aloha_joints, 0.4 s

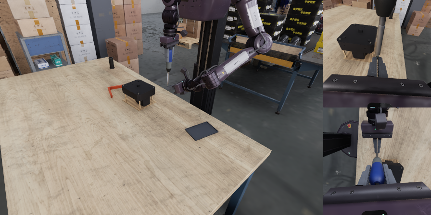R joints 103 -3 -114 109 -62 5 95, 317 58 1068, 0 0 -100, 97 26 0, 30. L joints -13 33 -21 87 -54 12 173, 315 69 895, 16 -90 -41, -98 -17 0, 2. Torso joints 921. Base. Camera 962 785 1394, -53 -64 -55, -78 63 1
[-0.222, 0.577, -0.374, 1.523, -0.950, 0.210, 3.011, 0.02, 1.803, -0.044, -1.995, 1.902, -1.088, 0.079, 1.651, 0.27, 0.921, 0.000, 0.000, 0.000]

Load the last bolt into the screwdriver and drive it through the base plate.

[-0.247, 0.557, -0.319, 1.548, -0.992, 0.182, 3.007, 0.05, 1.804, -0.044, -1.994, 1.902, -1.089, 0.080, 1.651, 0.00, 0.921, 0.000, 0.000, 0.000]
